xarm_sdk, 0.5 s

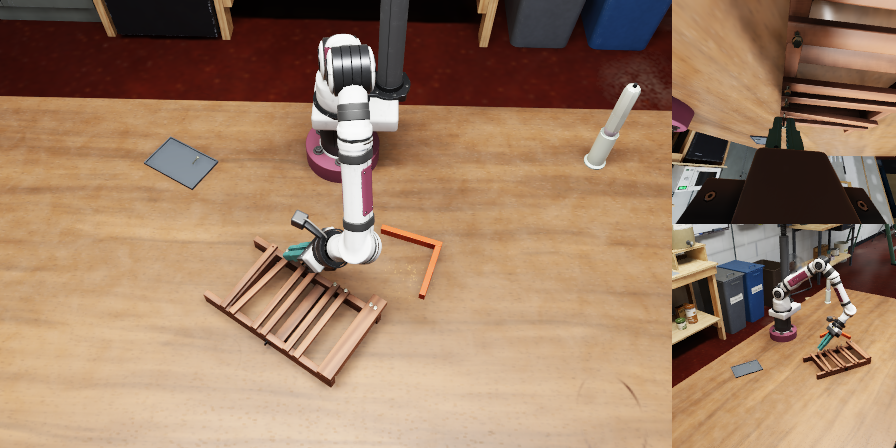R 311 -86 66, -36 -57 -74, 85 -53 -1, 6. Camera 903 62 1084, -55 -5 -84, -6 100 -3
arm.set_servo_cartesian([310.7, -85.6, 65.6, -179.6, 42.0, 58.2])
arm.set_gripper_position(65)

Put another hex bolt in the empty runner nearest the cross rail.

arm.set_servo_cartesian([310.7, -85.6, 60.9, -179.6, 42.0, 58.2])
arm.set_gripper_position(40)
